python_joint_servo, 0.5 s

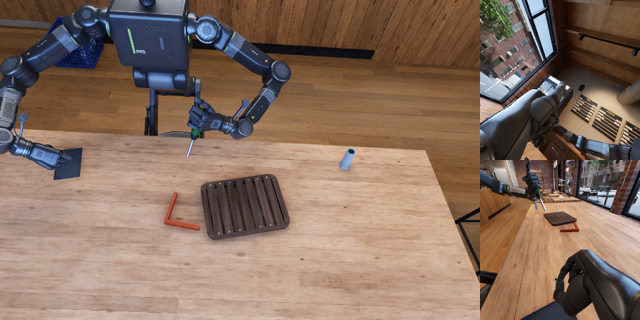R joints 61 51 -64 65 125 -84 -45, 454 -270 866, -51 31 -80, 48 88 4, 0, tips 18 40 106, 19 53 108, 7 45 63, -10 43 56, -22 42 51. L joints 27 62 -42 104 9 60 133, 363 173 1073, -44 -88 18, -80 30 -52, 0, tips 65 -95 79, 22 -33 65, 5 -30 62, -11 -27 56, -27 -39 72. Torso joints 282. Base. Camera 1212 330 1881, -61 3 -79, -2 100 6
right.servo_j([1.072, 0.892, -1.118, 1.142, 2.177, -1.460, -0.784])
right.gripper.move(0.000)
right.move_thumb(0.018, 0.040, 0.106)
right.move_index(0.019, 0.053, 0.108)
right.move_middle(0.007, 0.045, 0.063)
right.move_ring(-0.010, 0.043, 0.056)
right.move_little(-0.022, 0.042, 0.051)
left.servo_j([0.472, 1.087, -0.725, 1.808, 0.160, 1.047, 2.318])
left.gripper.move(0.000)
left.move_thumb(0.065, -0.095, 0.079)
left.move_index(0.022, -0.033, 0.065)
left.move_middle(0.005, -0.030, 0.062)
left.move_ring(-0.011, -0.027, 0.056)
left.move_little(-0.027, -0.039, 0.072)
torso.move(0.282)
base.move(0.000, 0.000, 0.000)

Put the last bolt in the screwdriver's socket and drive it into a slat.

right.servo_j([1.042, 0.881, -1.099, 1.138, 2.274, -1.445, -0.581])
right.move_thumb(0.019, 0.045, 0.103)
right.move_index(0.020, 0.047, 0.104)
right.move_little(-0.021, 0.042, 0.051)
left.servo_j([0.683, 0.815, -0.877, 1.852, 0.047, 0.851, 2.423])
left.move_thumb(0.064, -0.095, 0.079)
left.move_index(0.022, -0.036, 0.061)
left.move_middle(0.005, -0.034, 0.057)
left.move_ring(-0.011, -0.029, 0.053)
left.move_little(-0.028, -0.039, 0.070)
